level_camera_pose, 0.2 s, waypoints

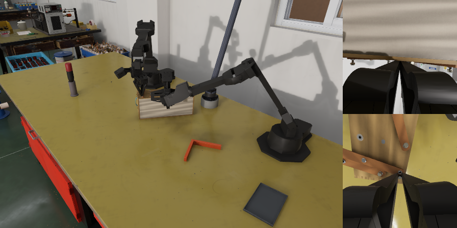R -145 520 1090, 2 100 -3, 40 -3 -91, 6. L -25 529 1114, -9 31 95, -99 1 -10, 0. Camera 664, 0 50 86, 100 -1 0
R464630523502600497540497409006 L494632528491531595401501490000

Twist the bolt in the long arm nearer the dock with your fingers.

R464630523502600497540497409000
